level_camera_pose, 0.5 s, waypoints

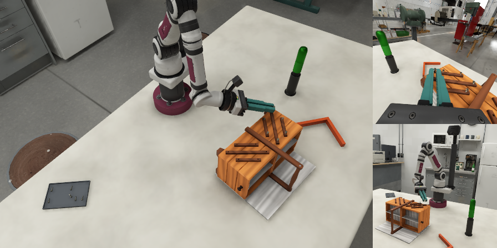R 236 730 646, 95 32 4, 5 -1 -100, 6. Camera 921, -5 78 63, 100 6 0
R559683411595532504505499400006

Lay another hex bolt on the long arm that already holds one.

R559685412594533504505500400004
